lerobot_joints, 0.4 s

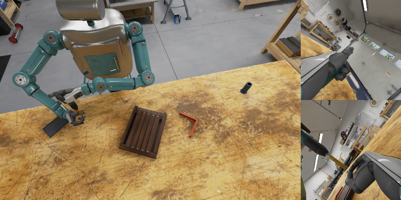R joints 62 53 -101 91 -123 -50 -82, 486 -125 134, -4 98 20, 100 3 4, 0, tips 18 39 106, 19 51 108, 7 44 70. L joints 66 9 -63 102 35 -20 111, 463 -200 361, -29 -96 6, -96 28 -5, 0, tips 65 -95 80, 22 -32 66, 5 -29 64. Torso joints 254. Base. Camera 965 223 961, -54 6 -84, 14 99 -3
{"right_j1.pos": 61.9, "right_j2.pos": 52.8, "right_j3.pos": -101.2, "right_j4.pos": 91.4, "right_j5.pos": -123.0, "right_j6.pos": -49.6, "right_j7.pos": -82.3, "right_grip.pos": 0, "right_thumb_x.pos": 17.5, "right_thumb_y.pos": 38.8, "right_thumb_z.pos": 106.1, "right_index_x.pos": 19.2, "right_index_y.pos": 51.0, "right_index_z.pos": 107.8, "right_middle_x.pos": 6.6, "right_middle_y.pos": 43.5, "right_middle_z.pos": 69.6, "left_j1.pos": 65.9, "left_j2.pos": 9.4, "left_j3.pos": -63.4, "left_j4.pos": 101.7, "left_j5.pos": 35.0, "left_j6.pos": -20.3, "left_j7.pos": 111.1, "left_grip.pos": 0, "left_thumb_x.pos": 64.8, "left_thumb_y.pos": -95.4, "left_thumb_z.pos": 79.9, "left_index_x.pos": 21.8, "left_index_y.pos": -32.4, "left_index_z.pos": 65.6, "left_middle_x.pos": 5.1, "left_middle_y.pos": -29.0, "left_middle_z.pos": 64.0, "t1.pos": 254.0, "forward.pos": 0.0, "left.pos": 0.0, "turn_left.pos": 0.0}

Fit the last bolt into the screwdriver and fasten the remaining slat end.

{"right_j1.pos": 62.0, "right_j2.pos": 53.8, "right_j3.pos": -101.0, "right_j4.pos": 92.2, "right_j5.pos": -122.9, "right_j6.pos": -49.4, "right_j7.pos": -82.3, "right_grip.pos": 0, "right_thumb_x.pos": 18.7, "right_thumb_y.pos": 44.9, "right_thumb_z.pos": 103.0, "right_index_x.pos": 20.2, "right_index_y.pos": 46.0, "right_index_z.pos": 104.8, "right_middle_x.pos": 6.6, "right_middle_y.pos": 43.5, "right_middle_z.pos": 66.6, "left_j1.pos": 66.2, "left_j2.pos": 9.5, "left_j3.pos": -63.5, "left_j4.pos": 101.9, "left_j5.pos": 35.1, "left_j6.pos": -20.7, "left_j7.pos": 111.0, "left_grip.pos": 0, "left_thumb_x.pos": 64.5, "left_thumb_y.pos": -96.1, "left_thumb_z.pos": 80.1, "left_index_x.pos": 22.3, "left_index_y.pos": -35.8, "left_index_z.pos": 62.3, "left_middle_x.pos": 5.3, "left_middle_y.pos": -34.3, "left_middle_z.pos": 57.5, "t1.pos": 254.1, "forward.pos": 0.0, "left.pos": 0.0, "turn_left.pos": 0.0}
